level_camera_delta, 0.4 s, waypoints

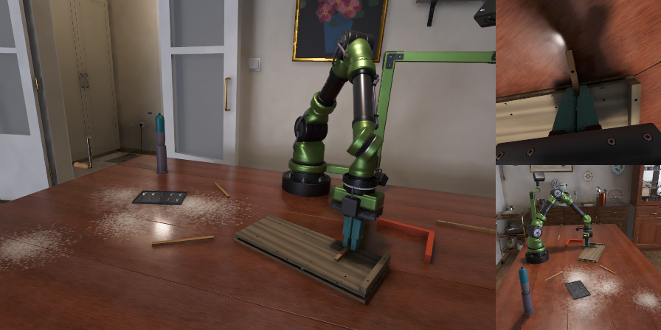R 240 340 594, 0 100 -1, 76 -1 -65, 7. Camera 371, 1 27 96, 100 -3 0

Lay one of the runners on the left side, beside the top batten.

R500498500500500500497
